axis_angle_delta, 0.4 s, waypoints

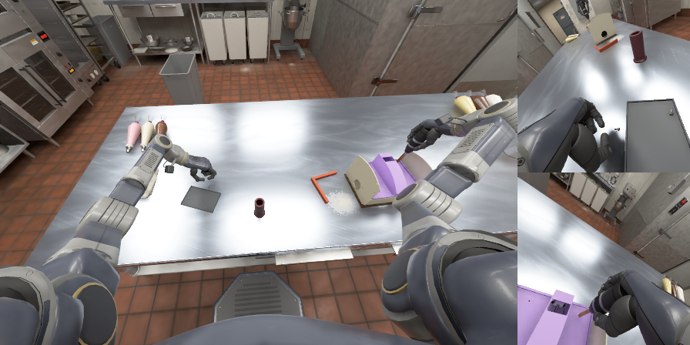R 540 -637 210, 2 3 -100, 98 -18 2, 27, tips 16 27 124, 23 69 125, 6 69 124, -10 43 56, -22 41 51. L 561 196 24, -18 -6 -98, -21 98 -2, 3, tips 17 -34 106, 18 -60 108, 6 -43 74, -10 -41 66, -21 -39 60. Base. Camera 108 -7 675, 59 -4 -80, -7 -100 0

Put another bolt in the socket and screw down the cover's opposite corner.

right position: 0.0 0.0 0.1; rotation: -0.68 -0.73 -0.01 0.1; gripper: 1.2; thumb: 0.2 2.9 -1.1; index: -0.2 -1.3 -0.3; middle: -0.1 -1.5 -0.7; ring: 0.0 0.0 0.0; little: 0.1 -0.1 0.1
left position: -1.6 -0.7 -2.6; rotation: 0.01 -0.02 -1.00 9.0; gripper: 0.2; thumb: 0.0 0.1 0.0; index: -0.1 -0.1 0.0; middle: 0.0 0.0 0.0; ring: 0.0 0.1 0.0; little: 0.0 0.0 0.0
base: 0.0 0.0 0.0
